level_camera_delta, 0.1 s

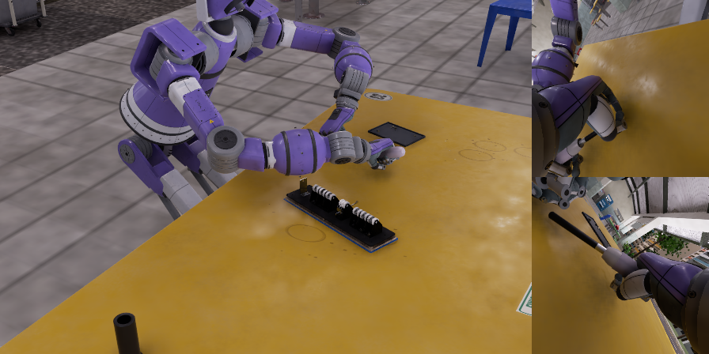R 315 889 1654, 55 83 8, 51 -41 75, 0, tips 35 64 102, 20 40 65, 6 39 65, -10 38 58. L 177 898 1767, 18 95 -24, 79 0 61, 0, tips 19 -41 106, 19 -54 107, 6 -45 63, -10 -43 56. Base. Camera 905, -2 48 88, 100 3 0

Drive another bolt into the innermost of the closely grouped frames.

R500499500500500500500t500501500i500506493m499508495r499507495 L500500500500500500501t500498498i501503498r500500500 B500500500
